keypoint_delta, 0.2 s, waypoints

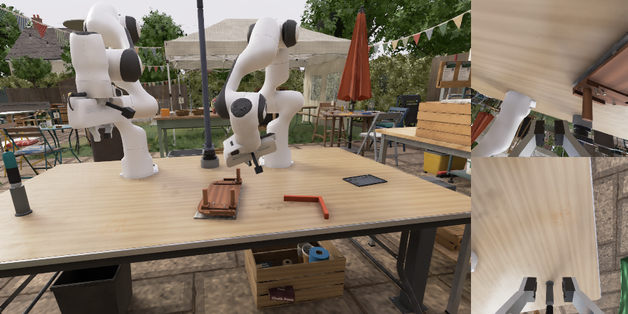R -401 110 731, 0 100 0, -14 0 -99, 30. L 58 263 932, 15 80 58, -95 28 -13, 11. Camera 380, -1 25 97, 100 3 0

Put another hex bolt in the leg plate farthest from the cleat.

R500500499 L547494502498502497491494510
